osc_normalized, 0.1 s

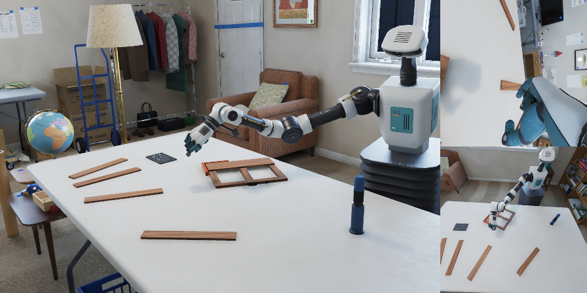R 600 -703 127, 12 -57 -81, 98 21 0, 30, tips 16 16 107, 16 78 107, 6 43 74, -10 40 66, -21 39 60. Base. Camera 1887 499 692, -74 -60 -29, -62 78 -4

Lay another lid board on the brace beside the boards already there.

[0.000, 0.000, 0.000, 0.000, 0.000, 0.000, 0.37, 0.000, 0.000, 0.000, 0.000, 0.000, 0.000, 0.000, 0.000, 0.000, 0.000, 0.000, 0.000, 0.000, 0.000, 0.000, -0.029, -0.046, 0.016]
